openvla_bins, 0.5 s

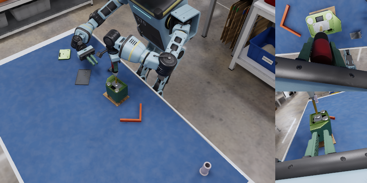R -279 -186 1615, 64 71 -28, -75 51 -41, 14. L -133 -145 1442, 0 63 78, -33 -74 59, 37. Base. Camera 1329, 1 -63 -78

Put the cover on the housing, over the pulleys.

128 128 128 128 128 128 31 128 124 123 128 128 128 64 128 128 128
